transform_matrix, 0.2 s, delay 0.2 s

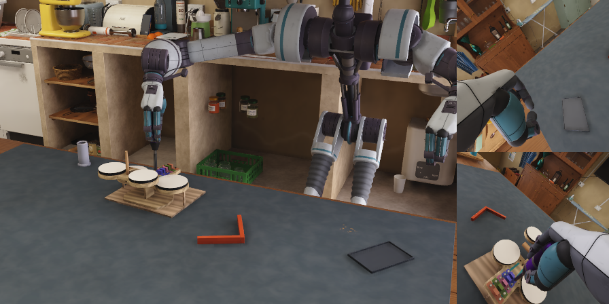R 652 -455 964, 5 2 -100, 94 34 6, 25, tips 22 36 153, 33 80 155, 10 82 154. L 690 400 1036, 0 0 -100, -99 17 0, 0, tips 24 -44 134, 27 -72 135, 9 -54 93. Base. Camera 2017 472 1547, -84 -41 -37, -44 90 0
right matrix: -0.341 0.939 0.052 0.652 0.940 0.341 0.018 -0.455 -0.001 0.055 -0.998 0.964; gripper: 0.025; thumb: 0.022 0.036 0.153; index: 0.033 0.080 0.155; middle: 0.010 0.082 0.154
left matrix: -0.171 -0.985 0.001 0.690 -0.985 0.171 0.002 0.400 -0.002 -0.001 -1.000 1.036; gripper: 0.000; thumb: 0.024 -0.044 0.134; index: 0.027 -0.072 0.135; middle: 0.009 -0.054 0.093
base: 0.000 0.000 0.000

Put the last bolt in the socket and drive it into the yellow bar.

right matrix: -0.341 0.939 0.052 0.652 0.940 0.340 0.018 -0.455 -0.001 0.055 -0.998 0.965; gripper: 0.010; thumb: 0.023 0.061 0.145; index: 0.032 0.071 0.152; middle: 0.009 0.066 0.148
left thumb: 0.025 -0.044 0.133
